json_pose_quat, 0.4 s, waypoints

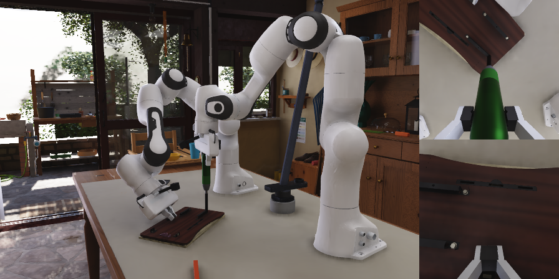R 452 -55 31, -52 52 -68, 71 71 0, 0. L 306 -71 220, 3 -1 -100, -14 -99 0, 33. Camera 863 1145 487, -42 -90 -14, -90 43 -1
{"right": {"position": [0.452, -0.055, 0.031], "rotation": [0.367, -0.351, -0.848, -0.152], "gripper": 0.000}, "left": {"position": [0.306, -0.071, 0.220], "rotation": [0.003, 0.998, -0.068, 0.014], "gripper": 0.033}}

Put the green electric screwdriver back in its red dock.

{"right": {"position": [0.452, -0.055, 0.029], "rotation": [0.366, -0.351, -0.848, -0.152]}, "left": {"position": [0.306, -0.071, 0.269], "gripper": 0.000}}
